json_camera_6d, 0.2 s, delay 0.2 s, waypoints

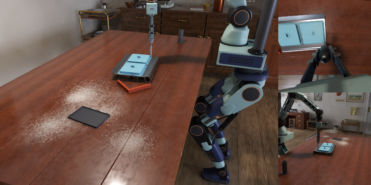R 75 -358 1384, 2 86 51, 4 -51 86, 36. Base. Camera 554, 0 -87 -49
{"arm": {"position": [0.075, -0.358, 1.384], "rotation": [-0.999, -0.006, 0.047, 0.043, -0.511, 0.858], "gripper": 0.036}, "base": [0.000, 0.000, 0.000]}

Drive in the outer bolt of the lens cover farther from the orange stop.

{"arm": {"position": [0.076, -0.373, 1.377], "rotation": [-0.999, 0.001, 0.053, 0.045, -0.511, 0.858], "gripper": 0.026}, "base": [0.000, 0.000, 0.000]}
